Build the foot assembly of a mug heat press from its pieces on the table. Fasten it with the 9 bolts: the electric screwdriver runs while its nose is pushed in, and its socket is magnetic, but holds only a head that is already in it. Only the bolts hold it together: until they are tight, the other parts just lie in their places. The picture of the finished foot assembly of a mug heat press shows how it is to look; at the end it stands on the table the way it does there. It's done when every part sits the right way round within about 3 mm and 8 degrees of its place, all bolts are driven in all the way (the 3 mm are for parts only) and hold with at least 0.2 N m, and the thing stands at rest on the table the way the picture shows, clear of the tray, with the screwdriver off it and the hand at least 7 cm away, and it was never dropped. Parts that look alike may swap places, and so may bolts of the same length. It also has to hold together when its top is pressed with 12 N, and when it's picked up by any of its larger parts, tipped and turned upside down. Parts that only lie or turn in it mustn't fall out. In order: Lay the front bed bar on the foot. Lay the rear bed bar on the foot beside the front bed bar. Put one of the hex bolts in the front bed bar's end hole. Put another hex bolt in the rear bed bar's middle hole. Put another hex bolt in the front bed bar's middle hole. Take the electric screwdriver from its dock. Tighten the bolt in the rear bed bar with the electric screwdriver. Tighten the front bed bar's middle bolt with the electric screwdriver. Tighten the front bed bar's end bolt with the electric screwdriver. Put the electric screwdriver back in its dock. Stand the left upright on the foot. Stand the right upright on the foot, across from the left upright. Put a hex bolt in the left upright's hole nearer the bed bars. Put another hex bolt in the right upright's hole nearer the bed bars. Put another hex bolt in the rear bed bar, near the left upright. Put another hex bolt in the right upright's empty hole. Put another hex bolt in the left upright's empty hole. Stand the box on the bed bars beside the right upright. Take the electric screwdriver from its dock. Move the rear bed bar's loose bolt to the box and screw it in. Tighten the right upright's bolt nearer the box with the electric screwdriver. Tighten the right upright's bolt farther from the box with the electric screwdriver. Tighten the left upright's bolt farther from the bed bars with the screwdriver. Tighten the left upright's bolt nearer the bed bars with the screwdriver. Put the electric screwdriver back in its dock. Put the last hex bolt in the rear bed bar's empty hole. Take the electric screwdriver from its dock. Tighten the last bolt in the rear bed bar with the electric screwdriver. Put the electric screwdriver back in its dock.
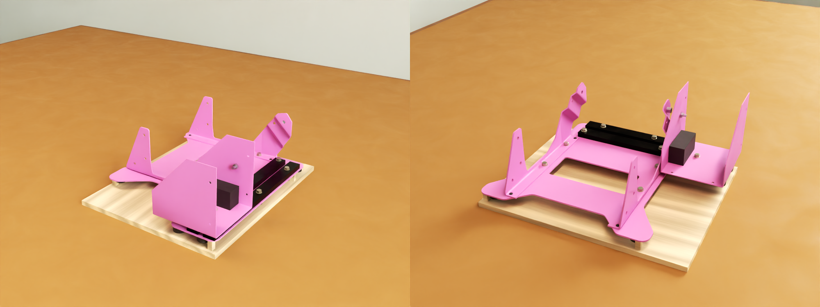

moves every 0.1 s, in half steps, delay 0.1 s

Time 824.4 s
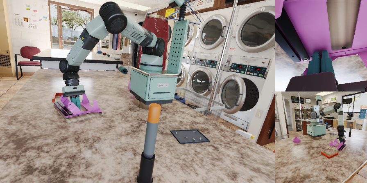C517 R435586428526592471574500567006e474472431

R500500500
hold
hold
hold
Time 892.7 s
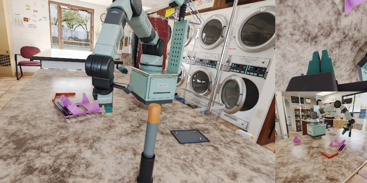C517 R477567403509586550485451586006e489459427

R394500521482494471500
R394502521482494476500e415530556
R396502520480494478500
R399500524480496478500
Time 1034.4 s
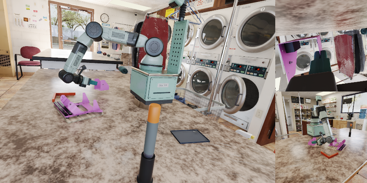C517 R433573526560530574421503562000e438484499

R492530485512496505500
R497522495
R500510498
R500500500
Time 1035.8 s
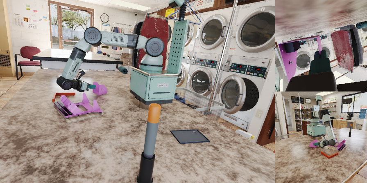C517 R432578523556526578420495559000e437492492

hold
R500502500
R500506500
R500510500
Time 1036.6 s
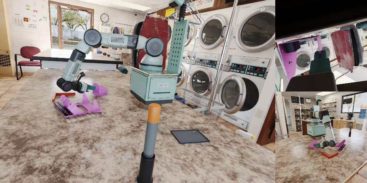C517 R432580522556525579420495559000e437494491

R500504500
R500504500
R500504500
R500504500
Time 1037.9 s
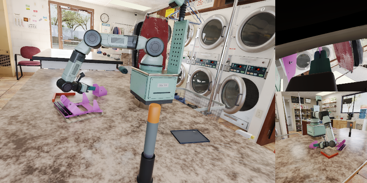C517 R432581523557525579420495559000e437496491

hold
hold
hold
R496498493
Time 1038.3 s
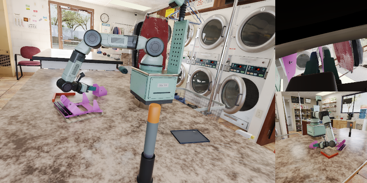C517 R432581523557525579420495559014e437496491

R488494485
R479490474
R476490469
R478490469
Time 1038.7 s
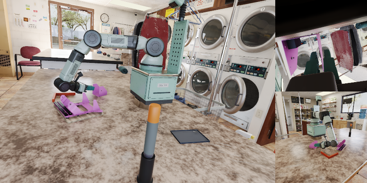C517 R429579519557525579420495559014e437496490

R482492471500498500500
R489494482
R496498493
hold
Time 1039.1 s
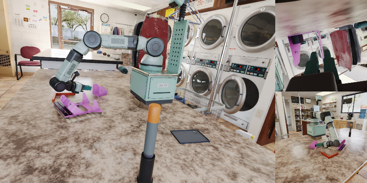C517 R426578514556525579419495559014e438498486

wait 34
R500498500
R496492493495500503500
R493482487489502507506
R497472495477502514500
R506464507462502522500
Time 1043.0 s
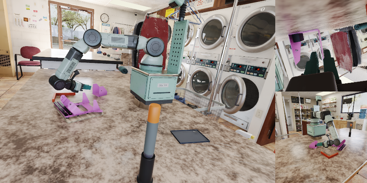C517 R425576513555529578419495559014e438494486

R514460515453502526500
R517462518452502529500
R515466519451502533500e546370592
R513470517451502533500
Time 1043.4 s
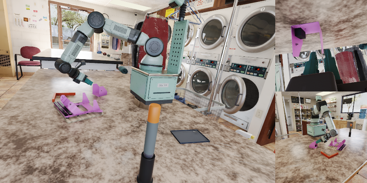C517 R427569515549560564421500561020e441468499

R513474517451500535500
R515480519454498536500
R515484519454498538500
R514490515456498538500
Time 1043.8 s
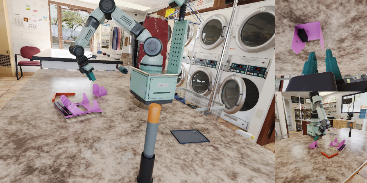C517 R430564519529588538420500560020e454445517

R512496514458498537500
R509504512462498536500
R504512509472498528500
R503518503484498517500
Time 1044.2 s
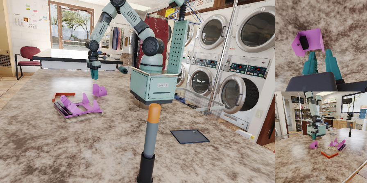C517 R433563522504599510420497559020e469434530

R502516501492500508500
hold
hold
hold
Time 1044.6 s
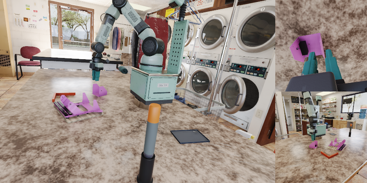C517 R433565523495600502420495559020e470434534

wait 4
R500504500
R498518499e488514503
R498530499
R499538502
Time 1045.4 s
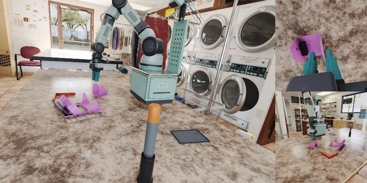C517 R433567523496600502420495559020e469435534

R499540504
R499536502
R498528500
R498518499
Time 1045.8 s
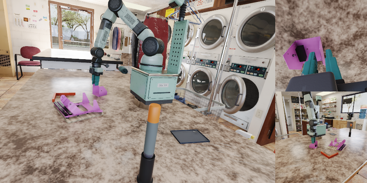C517 R433575523496600502420495559020e463440532

R498510499
hold
hold
R500500500500500500480
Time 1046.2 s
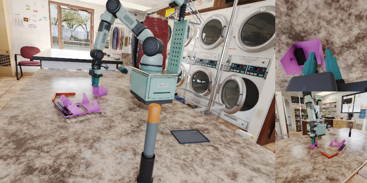C517 R432577523496600502420495559020e461442531

hold
hold
hold
hold
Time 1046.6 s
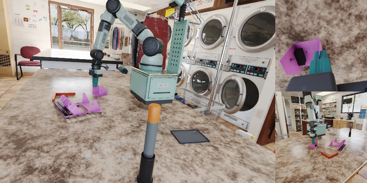C517 R432577523496600502420495559000e461442531

hold
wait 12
R498488499
R497474497
R487464483500502498500
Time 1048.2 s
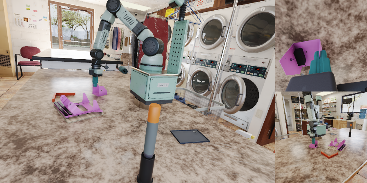C517 R432576523495600502420495559000e462442531

R474464461500504498500
R459474442498506499500
R449482428498508499500
R445486421498510499500
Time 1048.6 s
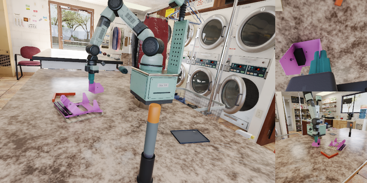C517 R426570514496600502422496562000e464439530

R443482413498510499500
R443480413498508499500
R444484411498508499500e472522464
R444488407498508499500
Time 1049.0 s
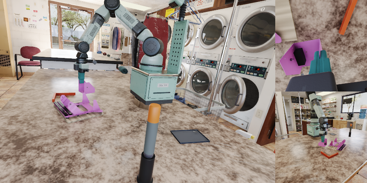C517 R414566496498600500426498567000e458442523

R446490408498508499500
R447488406498506499500
R451486403498506499500
R455486404498506500500
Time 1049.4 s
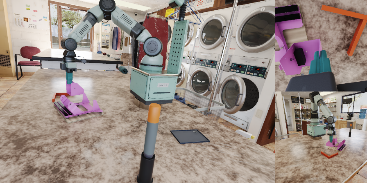C517 R403564477499600499430500571000e452448513

R460492407500506500500
R469504425500506498500
R478518446
R488528470
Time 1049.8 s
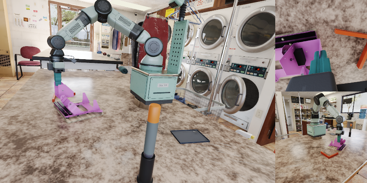C517 R396564459500600499433501574000e447454501

R495530487
R499524494e491518498
hold
hold
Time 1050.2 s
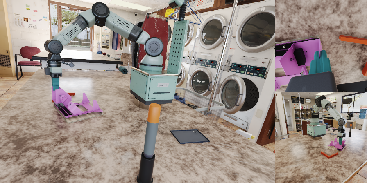C517 R395569456500600499433501574000e445460498

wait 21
R500500500
R500504500
R500506498
R500508498
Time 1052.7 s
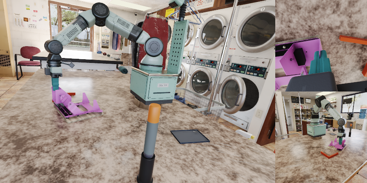C517 R395569456500600499433501574000e444460498

R500508498
R500508500
R500506500
R500506500
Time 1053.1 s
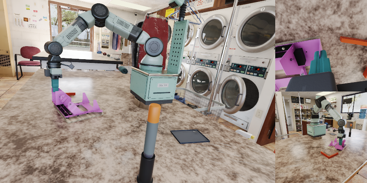C517 R395571456500600499433501574000e444461498

R500504500
R500504500
hold
R502502500
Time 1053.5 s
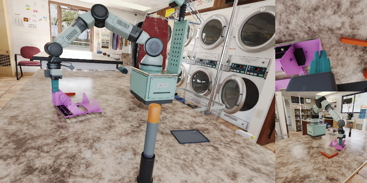C517 R394572456500600499433501574000e444462497

R500500500
hold
hold
hold
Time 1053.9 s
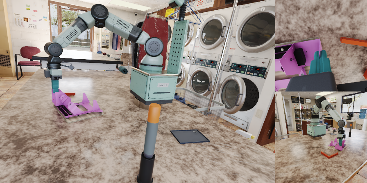C517 R394572456500600499433501574000e444462497

hold
hold
hold
R502500500500500500516
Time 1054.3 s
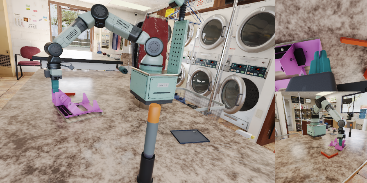C517 R394572456500600499433501574000e444462497

hold
hold
hold
hold
